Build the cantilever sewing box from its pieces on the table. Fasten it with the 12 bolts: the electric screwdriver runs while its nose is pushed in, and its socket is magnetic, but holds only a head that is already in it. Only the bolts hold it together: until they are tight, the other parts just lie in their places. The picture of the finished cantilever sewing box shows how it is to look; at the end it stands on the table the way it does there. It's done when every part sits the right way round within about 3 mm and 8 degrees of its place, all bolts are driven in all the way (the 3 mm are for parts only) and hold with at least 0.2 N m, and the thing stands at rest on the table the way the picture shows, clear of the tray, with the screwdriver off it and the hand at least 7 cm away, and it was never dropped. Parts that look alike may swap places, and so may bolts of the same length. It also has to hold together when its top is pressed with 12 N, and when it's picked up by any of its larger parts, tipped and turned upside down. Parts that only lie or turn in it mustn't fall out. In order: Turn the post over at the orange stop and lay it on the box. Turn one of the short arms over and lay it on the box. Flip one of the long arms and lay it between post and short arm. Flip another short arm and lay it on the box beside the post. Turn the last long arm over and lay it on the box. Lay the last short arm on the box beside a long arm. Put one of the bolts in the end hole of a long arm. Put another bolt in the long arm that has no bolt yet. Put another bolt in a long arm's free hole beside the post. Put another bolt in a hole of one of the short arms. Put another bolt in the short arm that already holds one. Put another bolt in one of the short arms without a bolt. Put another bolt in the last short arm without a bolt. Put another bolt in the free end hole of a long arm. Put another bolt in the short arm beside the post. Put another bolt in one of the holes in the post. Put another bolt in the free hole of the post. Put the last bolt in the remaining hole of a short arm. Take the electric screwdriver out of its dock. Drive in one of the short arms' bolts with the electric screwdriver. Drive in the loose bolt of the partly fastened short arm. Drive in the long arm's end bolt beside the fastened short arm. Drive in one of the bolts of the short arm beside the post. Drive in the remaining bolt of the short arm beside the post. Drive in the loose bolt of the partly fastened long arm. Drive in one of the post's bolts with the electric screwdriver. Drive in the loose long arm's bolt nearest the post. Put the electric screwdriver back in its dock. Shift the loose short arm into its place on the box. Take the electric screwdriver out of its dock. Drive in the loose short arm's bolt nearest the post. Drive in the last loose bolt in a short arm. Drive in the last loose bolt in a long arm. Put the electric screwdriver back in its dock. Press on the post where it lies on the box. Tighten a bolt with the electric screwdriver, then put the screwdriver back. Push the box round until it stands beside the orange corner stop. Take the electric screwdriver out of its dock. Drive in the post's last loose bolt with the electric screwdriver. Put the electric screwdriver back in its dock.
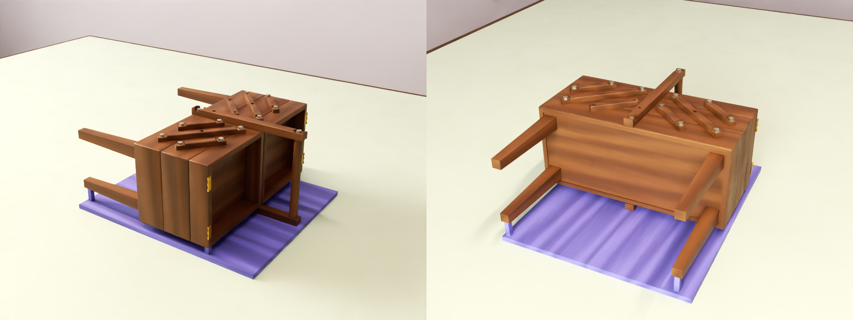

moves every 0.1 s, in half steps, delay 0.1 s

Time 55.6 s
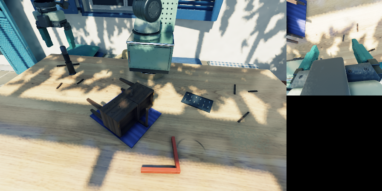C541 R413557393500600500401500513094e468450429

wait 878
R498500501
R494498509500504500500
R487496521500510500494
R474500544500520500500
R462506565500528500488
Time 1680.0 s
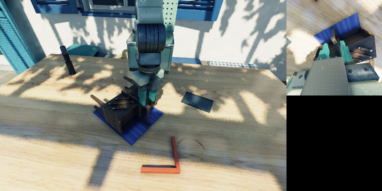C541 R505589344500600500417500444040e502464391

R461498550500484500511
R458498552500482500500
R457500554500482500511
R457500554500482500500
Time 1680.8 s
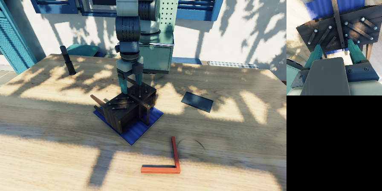C541 R489589364500600499433499426073e490457401

R490502514501496502500
R496502505501498502500
hold
hold
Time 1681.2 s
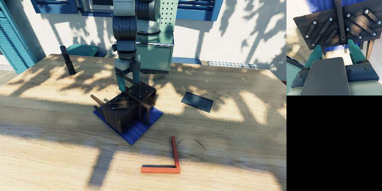C541 R486589367500600500435500424073e488457402

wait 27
R500502500
R500504500
R500508500
R500512500
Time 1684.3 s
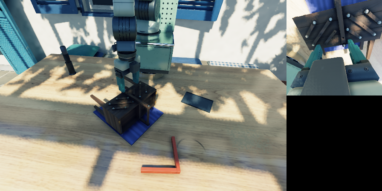C541 R486590367500600500435500424073e488457402

R500514500
R500514500
R500512500
R500510500
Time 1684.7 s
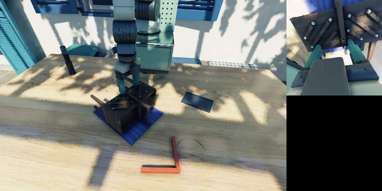C541 R486592367500600500435500424073e488459399

R500508500
R500508500
R500506500
R500506500
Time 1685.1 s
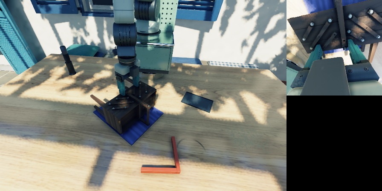C541 R486594367500600500435500424073e488460398

hold
hold
R500500500499500498460
R500500500499500498460
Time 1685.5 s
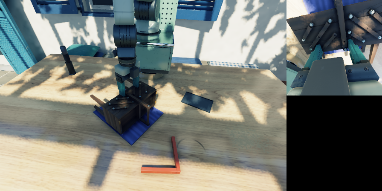C541 R486595367500600500435500424073e488460397

R500500500500500500460
R500500500500500500460
R500500500500500500460
R500500500500500500460
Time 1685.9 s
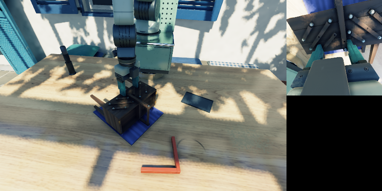C541 R486595367500600500435500424067e487460397

R500500500500500500460
hold
hold
hold
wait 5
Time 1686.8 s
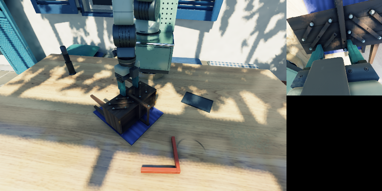C541 R486595367500600500436500423067e487460397

hold
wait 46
R502500499498506501500
R502502499498510501500
R504502495498520501500
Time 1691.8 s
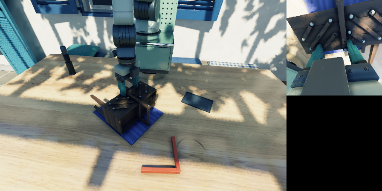C541 R486595367501600500436500423067e487460397

R504500492500530500500
R507500488500538500500
R505500487498542501500
R505500487498544501500
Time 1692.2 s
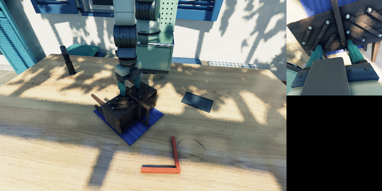C541 R487595366500600500424500434069e489461397

R504500485498544501500
R504500485498542501500
R503500483498542501500
R505500482498542501500
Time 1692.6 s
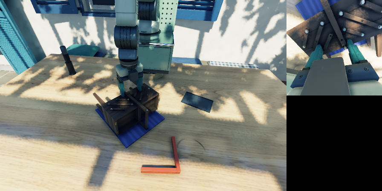C541 R489595364500600500410500457070e492461395

R504500481498542501500
R504500481498540501500
R502500482498540501500
R502500482498538501460
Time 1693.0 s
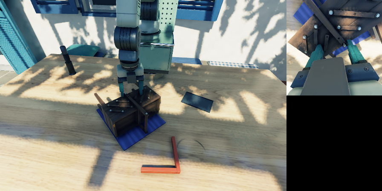C541 R489595361500600501401501485068e495462394

R504500485498536501460
R504500485498536501460
R505500482498536501460
R504500481500536500460
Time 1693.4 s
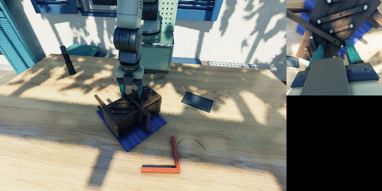C541 R490595357500600500401500513058e499463392

R498500482500536500460
R496500483500540500460
R496498483498540501500
R496498483500542500500
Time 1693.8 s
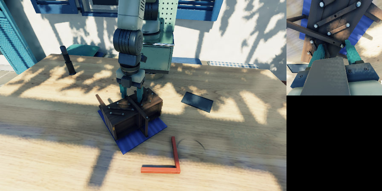C541 R490595354500600500407500537059e502464390

R495498482500542500500
R493498483498542501500
R493498483498540501500
R494498485498540501500
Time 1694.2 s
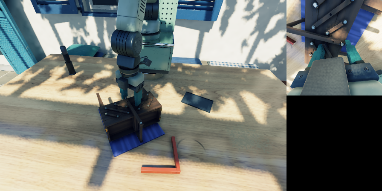C541 R490595350500600500421500561060e504466389

R494498485500540500500
R492498481500538500460
R491498487500538500460
R494498487500538500460
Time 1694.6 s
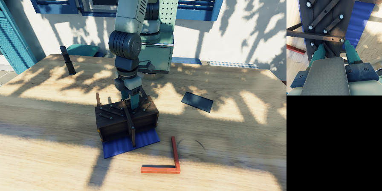C541 R488595347500600500441500580056e507468387

R494500487500538500460
R491500487500540500461
R491500490500540500500
R491500487500540500500
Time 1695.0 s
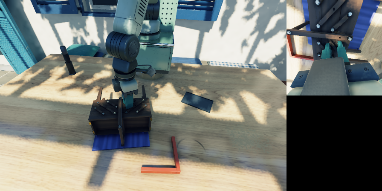C541 R487595344500600500463500593019e509470385

R491500487500544500500
R491500487500544500500
R491500487500542500500
R492500484498538501500e519514492
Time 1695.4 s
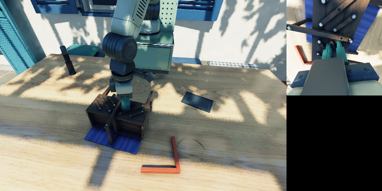C541 R485595342500600500489500599017e512472384

R498500482498532501500
R506500477498524501500
R514500471
R522500468500508500500
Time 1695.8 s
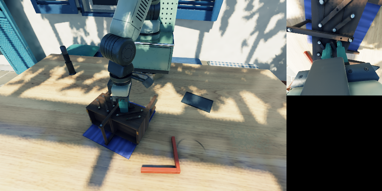C541 R485595338500600500508500600017e515474382

R524500467
R522500468
R522500468
R521500471
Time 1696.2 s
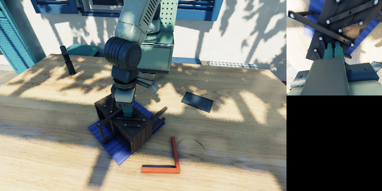C541 R489595332500600500510500599008e518478380

R523498473
R523498477
R523498477
R520498479
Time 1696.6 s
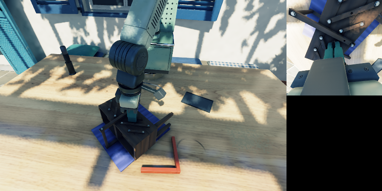C541 R493595327500600500512500599008e521481379

R518498480
R517496482
R513496487
R509496492
